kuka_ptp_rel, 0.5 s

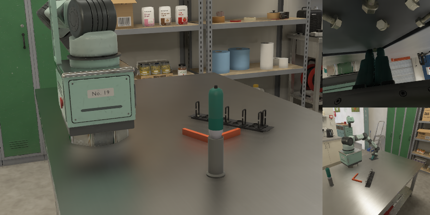R joints -106 85 -37 74 -160 -82 -35, 98 345 22, 19 -79 -59, 97 24 0, 6. Camera -203 -1332 449, 29 92 -26, 95 -31 -3

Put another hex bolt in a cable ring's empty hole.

PTP_REL {A1 -0.18, A2 -5.19, A3 -0.68, A4 10.30, A5 -0.27, A6 7.81, A7 -5.03}
GRIP(0.0)
